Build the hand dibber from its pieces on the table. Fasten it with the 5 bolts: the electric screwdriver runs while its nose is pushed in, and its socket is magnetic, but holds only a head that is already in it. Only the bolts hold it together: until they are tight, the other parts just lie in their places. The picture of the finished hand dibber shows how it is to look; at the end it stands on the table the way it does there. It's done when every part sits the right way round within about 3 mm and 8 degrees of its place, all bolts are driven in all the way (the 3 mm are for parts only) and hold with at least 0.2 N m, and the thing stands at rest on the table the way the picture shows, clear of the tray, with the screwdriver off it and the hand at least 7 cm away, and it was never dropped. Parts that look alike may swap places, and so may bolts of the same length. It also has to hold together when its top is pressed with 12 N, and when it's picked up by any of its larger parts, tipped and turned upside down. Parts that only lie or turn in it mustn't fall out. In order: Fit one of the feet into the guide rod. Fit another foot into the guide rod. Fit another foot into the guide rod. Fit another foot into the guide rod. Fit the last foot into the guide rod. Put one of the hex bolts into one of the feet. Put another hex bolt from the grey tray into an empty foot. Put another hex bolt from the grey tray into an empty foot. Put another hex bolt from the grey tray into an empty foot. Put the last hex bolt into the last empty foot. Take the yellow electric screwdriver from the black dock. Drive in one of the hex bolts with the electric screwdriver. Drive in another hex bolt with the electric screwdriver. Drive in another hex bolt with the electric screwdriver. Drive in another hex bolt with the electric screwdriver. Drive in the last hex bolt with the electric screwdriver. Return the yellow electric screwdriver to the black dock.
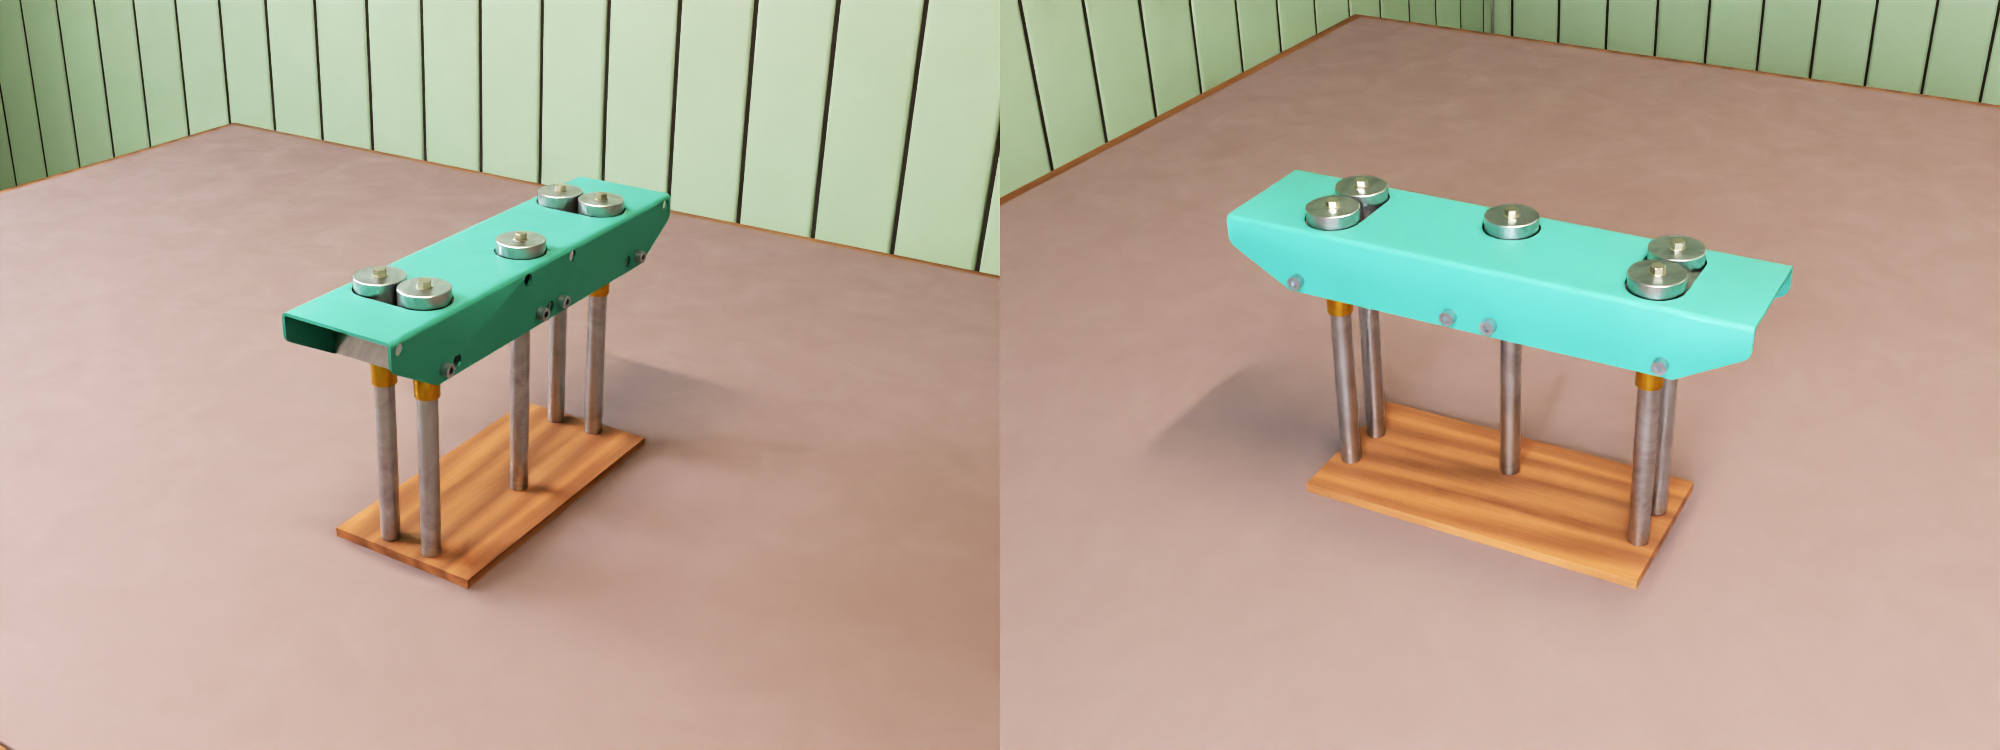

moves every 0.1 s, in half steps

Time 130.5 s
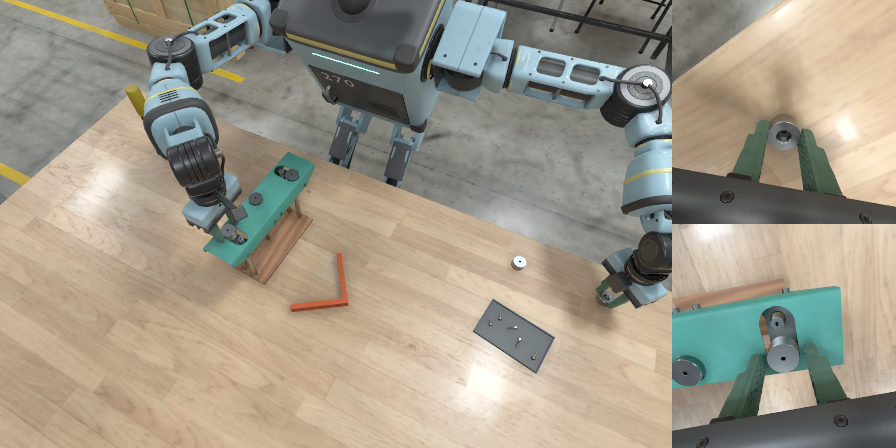C558 R440683363500600500453500412040e415634435 L651723339500600500530500404030e647641411

R502494500 L500494500
R502484500 L500480500
R503470495497498494500 L489464504503500504500
R507460484493496485500 L464448513506500509500
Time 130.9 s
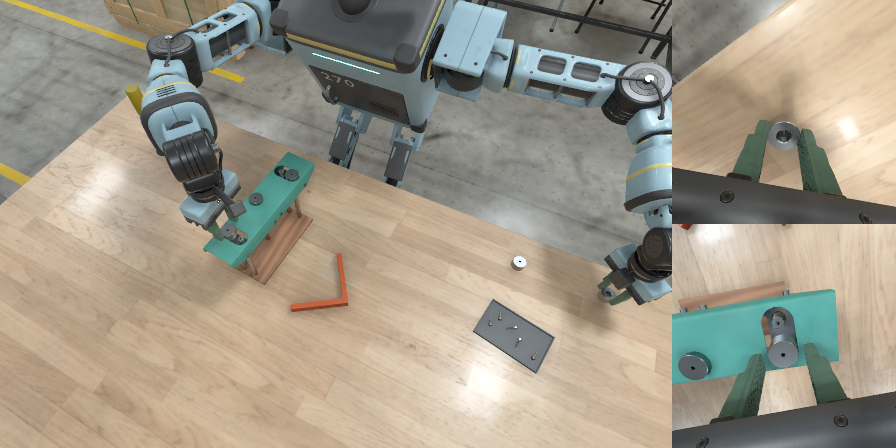C558 R441678362503600499454500411040e415633435 L649718340498600501530502404030e647640412

R514458477488496478500 L435440520507500515500
R524460475485494472500 L413442524510500522500
R532464484482494469500 L399448527515500528500
R540472499482494467500 L394452530518500529500
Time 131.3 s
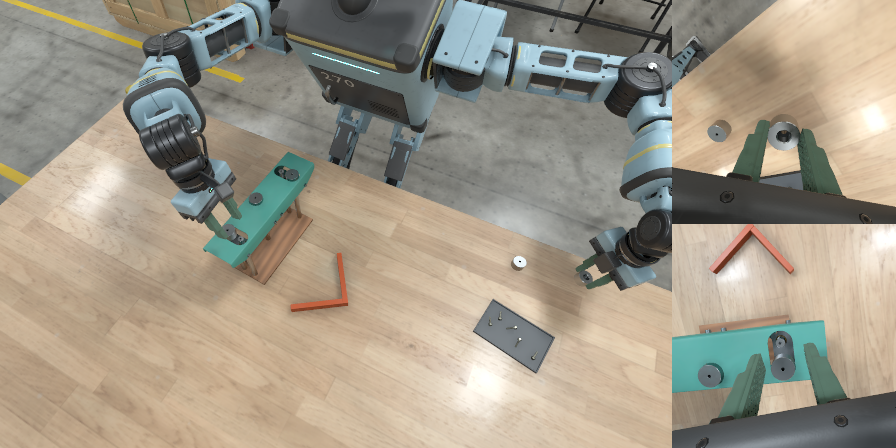C558 R446670358524596488458499409040e413633437 L630706345482598509528514405030e648637415

R543478512480492467504 L394454532516500530500
R543482523480492469500 L392454534516500530500
R540482527480494469500 L393454536516500530500e500508498
R540486531480494469500 L393458536516500530500
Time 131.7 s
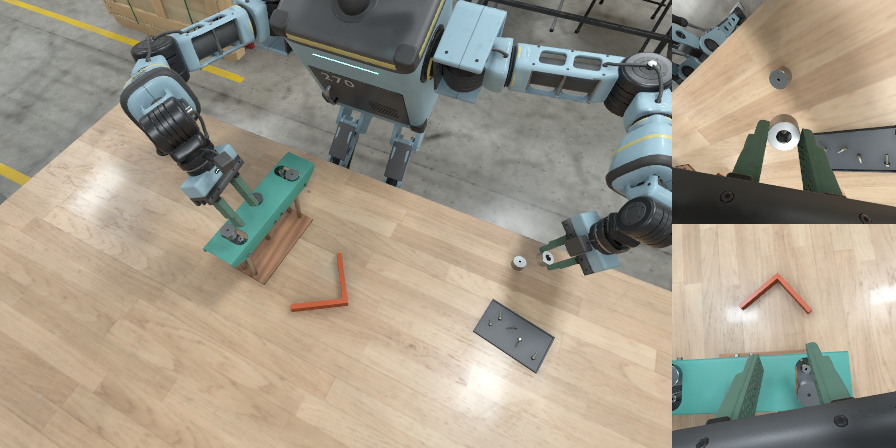C558 R455666363546586476462495408044e403639444 L607697353463591520524530408030e648637415

R539486535480494469500 L392458534516500530500
R537484536480494467500 L390456533516500530500
R535486536480494467500 L388458531516500532500
R535486536478494470500e468544545 L389460529516500532500
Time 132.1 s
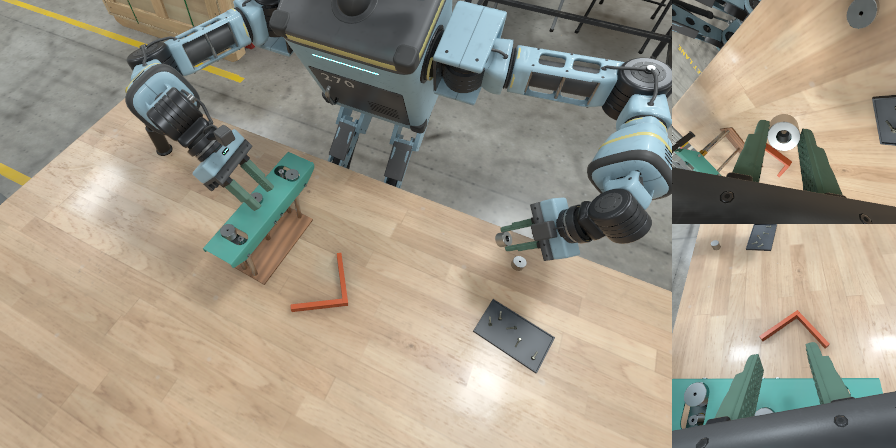C558 R463663370565568466464489407044e395649453 L584688360444578530515544412030e648639414

R536486538478494470504 L391458528516500530500
R533486537478496470500 L394456530516500530500
R531488537478496470500 L392456532516500530500
R533484537478496470500 L392456534516498530500
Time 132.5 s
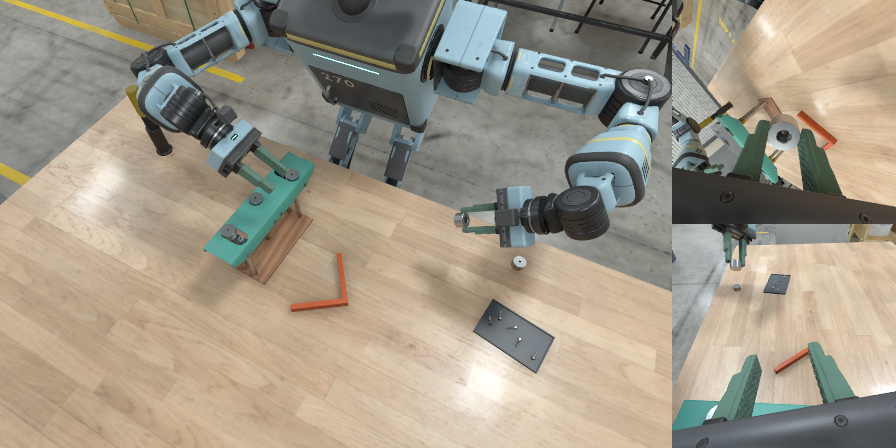C558 R471660378579546459463481409048e389659462 L561679367430561537504556417030e646641409

R536486538478496470500 L394456534516498530500
R535486536478496470500 L396456534516500530500
R533486537476498472503 L396456532516500530500
R533484535476498472500 L392458530516500530500
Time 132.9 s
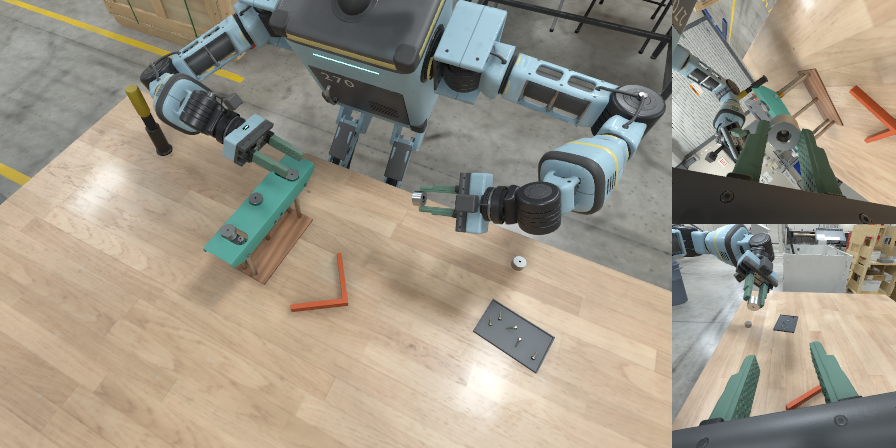C558 R478656386587521455460474412051e388671470 L539669374419540543492565424030e642645402

R537484534478498471495 L391458528516500530500e467524453
R540488529481500475500 L393458528516498530500
R539492521484500481500 L395460528516498530500e456526451
R536500506 L398462529516498530500
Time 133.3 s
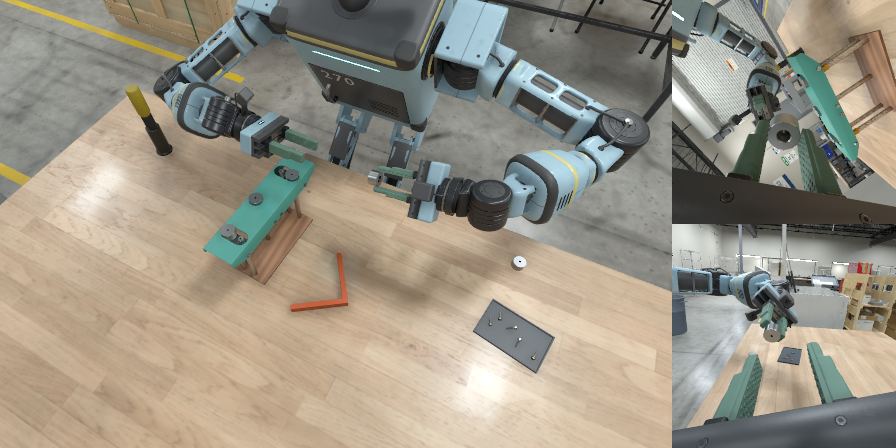C558 R486654392589500454456470415046e392681474 L516660380413517547477570432030e633651391

R526498495 L402462530513500528500e444554451
L408470531512500522500e439570456
L422478529509498517500e443566466
R500498500 L445486520e458546479
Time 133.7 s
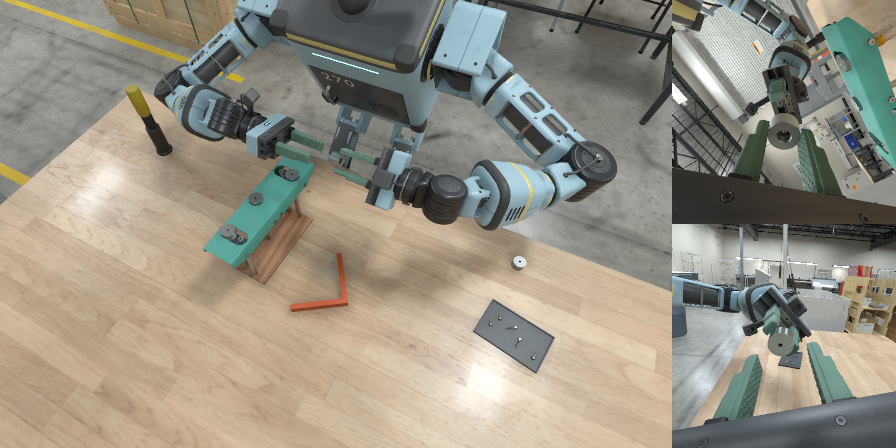C558 R488654391589500454456470415046e393681471 L498655387412501547467571437030e621663382

L470496512
L489498504
hold
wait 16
R504500499500502498500
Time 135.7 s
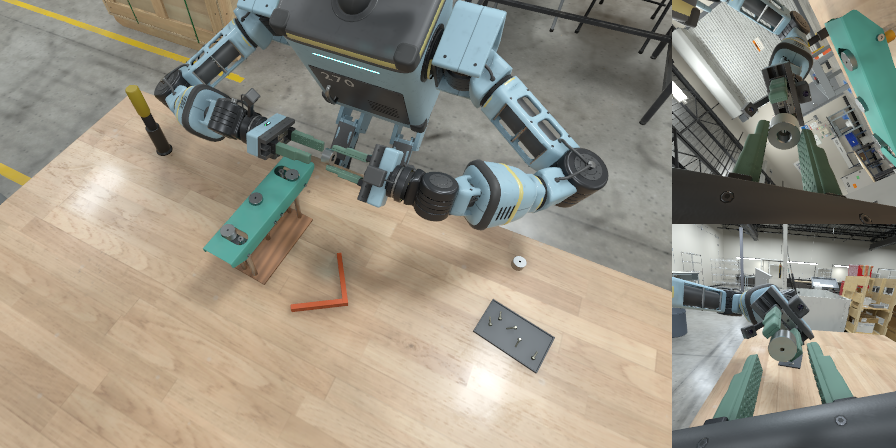C558 R488654391589500454456470415046e393681471 L495654388411501547467570437030e618666381

R512500498497504496500
R519500494497506494500
R522500490497506493500e504496487
R519498490497506493500
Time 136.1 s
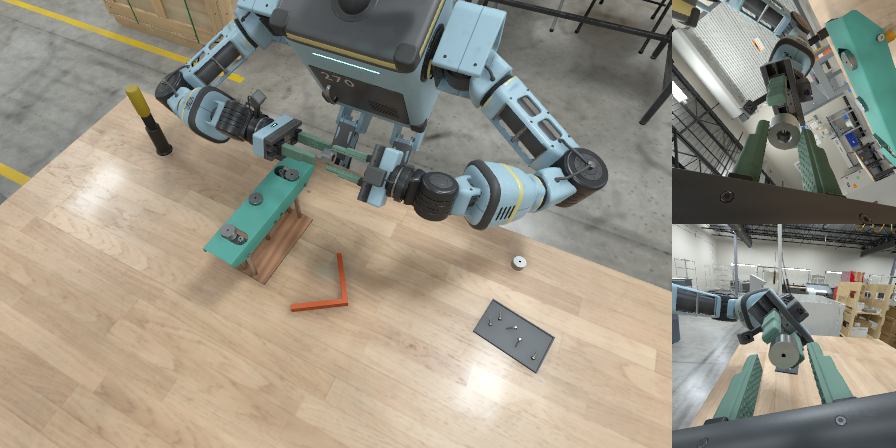C558 R492654389587496451452470418046e394681469 L495654388411501547467570437030e618666381

R511498494
hold
hold
R500502500500500500469
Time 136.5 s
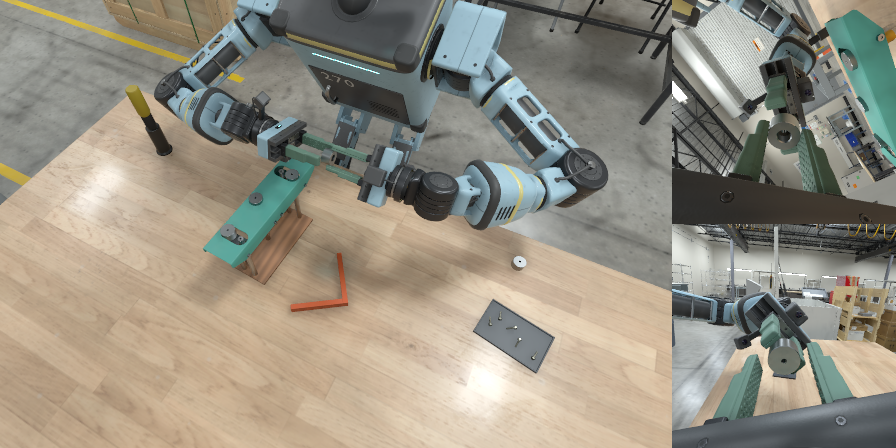C558 R493654389586494449450470419046e394681468 L495654388411500547467570437030e618666381

hold
R500500500
hold
hold
hold
